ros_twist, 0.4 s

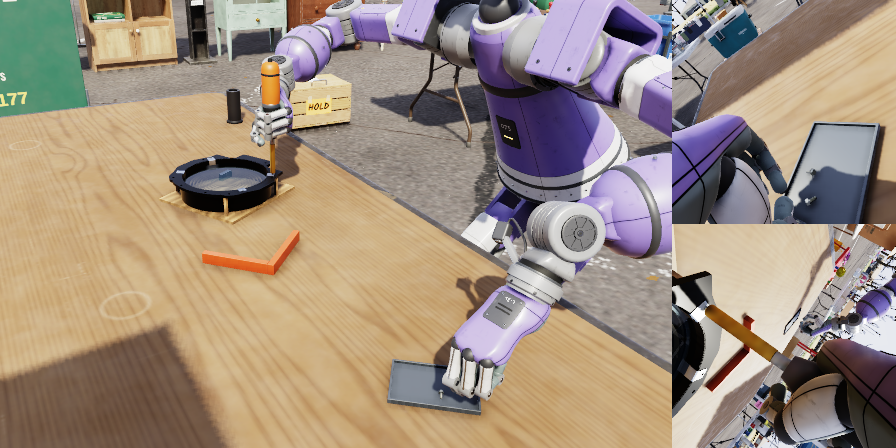R 508 -228 158, 93 33 -17, -36 91 -20, 0, tips 35 63 103, 20 36 71, 6 33 72, -9 29 68. L 502 428 23, 0 0 -100, -99 -13 0, 0, tips 18 -36 106, 19 -57 108, 7 -44 74, -10 -40 66. Base. Camera 944 815 531, -47 -76 -45, -86 51 2

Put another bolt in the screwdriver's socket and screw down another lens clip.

right_twist: {linear: {x: 0.004, y: 0.000, z: -0.010}, angular: {x: 0.00, y: 0.00, z: 0.00}}
right_gripper: {position: 0.000}
right_thumb: {thumb_x: 0.000, thumb_y: 0.000, thumb_z: 0.000}
right_index: {index_x: 0.000, index_y: 0.000, index_z: 0.000}
right_middle: {middle_x: 0.000, middle_y: 0.000, middle_z: 0.000}
right_ring: {ring_x: 0.000, ring_y: 0.000, ring_z: 0.000}
left_twist: {linear: {x: 0.000, y: 0.000, z: 0.000}, angular: {x: 0.00, y: 0.00, z: 0.00}}
left_gripper: {position: 0.000}
left_thumb: {thumb_x: 0.000, thumb_y: 0.000, thumb_z: 0.000}
left_index: {index_x: 0.000, index_y: 0.000, index_z: 0.000}
left_middle: {middle_x: 0.000, middle_y: 0.000, middle_z: 0.000}
left_ring: {ring_x: 0.000, ring_y: 0.000, ring_z: 0.000}
cmd_vel: {linear: {x: 0.000, y: 0.000}, angular: {z: 0.000}}
